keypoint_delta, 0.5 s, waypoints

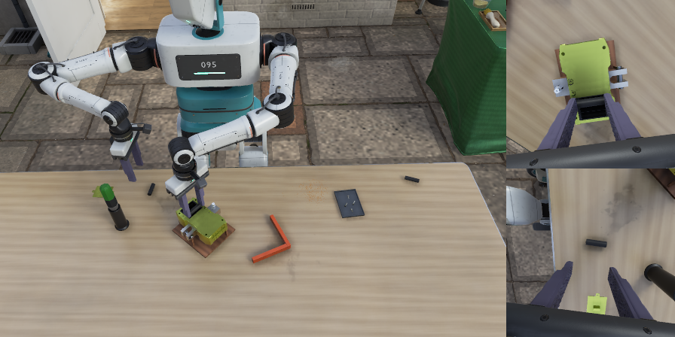R -438 1075 962, 0 100 0, -15 0 -99, 64. L -216 1067 792, 1 100 0, -67 0 -75, 49. Base. Camera 1173, -2 75 67, 100 3 0

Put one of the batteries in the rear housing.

L499508499503500504496500497 B500500500
